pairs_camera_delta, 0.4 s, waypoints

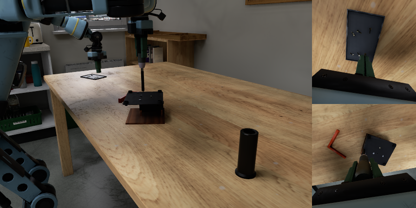R -55 -190 997, 2 95 32, 49 26 -83, 35. L -362 -209 1668, 3 96 27, 67 -22 71, 2. Base. Camera 356, -2 -95 -31

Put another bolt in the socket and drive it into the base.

R: position x=+2 y=+0 z=+2 rotation rx=-0.2 ry=-0.1 rz=+0.3 grip=-35 | L: position x=+44 y=+13 z=-81 rotation rx=-5.4 ry=+27.5 rz=+4.9 grip=-1
